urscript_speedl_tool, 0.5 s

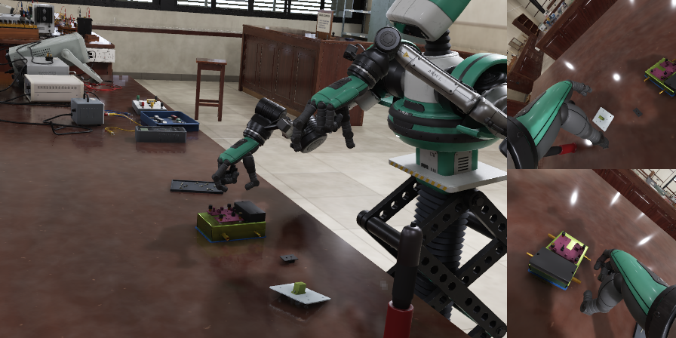R -6 469 1515, 8 99 -11, -90 2 -44, 30, tips 16 15 107, 16 78 108, 6 44 74, -10 40 66, -21 39 60. L 157 263 1215, 0 100 0, 93 0 36, 96, tips 15 12 123, 24 -105 124, 6 -106 125, -10 -40 67, -21 -39 60. Base. Camera 540, 2 26 97, 100 -8 0

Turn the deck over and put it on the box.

speedl(in_tool([0.006, -0.002, -0.042, 0.00, 0.00, 0.00]), a=5) # right
rq_move(174) # right
set_thumb([0.000, 0.000, 0.000]) # right
set_index([0.000, 0.000, 0.000]) # right
set_middle([0.000, 0.000, 0.000]) # right
set_ring([0.000, 0.000, 0.000]) # right
set_little([0.000, 0.000, 0.000]) # right
speedl(in_tool([-0.018, -0.013, 0.043, 0.02, -0.04, 0.21]), a=5) # left
rq_move(49) # left
set_thumb([0.000, -0.026, 0.003]) # left
set_index([0.001, 0.034, 0.003]) # left
set_middle([0.001, 0.027, 0.000]) # left
set_ring([0.000, 0.000, 0.000]) # left
set_little([0.000, 0.000, 0.000]) # left
set_base([0.000, 0.000, 0.000])
